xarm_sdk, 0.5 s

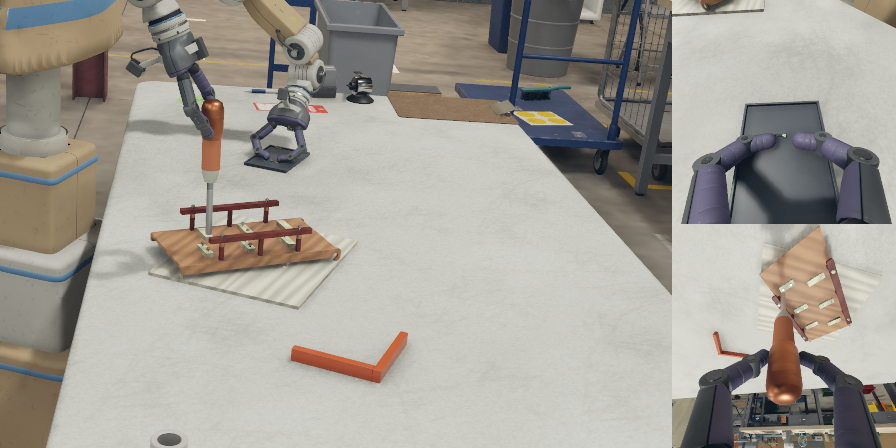R 441 -227 246, 44 7 -90, -13 99 2, 29, tips 0 -23 145, 0 22 145. L 361 360 5, -4 -74 -67, -100 6 0, 17, tips 0 17 130, 0 -17 130. Base. Camera 1030 -1779 739, -22 91 -36, 96 27 9
right.set_servo_cartesian([441.3, -227.5, 246.4, 178.9, 26.2, -172.7])
right.set_gripper_position(194)
right.move_thumb(0.0, -23.2, 145.3)
right.move_index(0.0, 22.3, 145.5)
left.set_servo_cartesian([361.5, 359.6, 5.2, 180.0, -47.7, -93.3])
left.set_gripper_position(113)
left.move_thumb(0.0, 16.8, 129.6)
left.move_index(0.0, -16.6, 130.4)
base.move(0.0, 0.0, 0.0)

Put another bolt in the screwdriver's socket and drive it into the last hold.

right.set_servo_cartesian([441.3, -227.2, 247.2, 179.0, 26.3, -172.7])
right.set_gripper_position(94)
right.move_thumb(0.0, -0.1, 136.2)
right.move_index(0.0, -9.0, 131.3)
left.set_servo_cartesian([359.8, 361.5, 14.8, 179.9, -39.7, -93.2])
left.set_gripper_position(23)
left.move_thumb(0.0, 10.0, 127.2)
left.move_index(0.0, -7.0, 126.1)
base.move(-0.1, 0.1, 0.0)
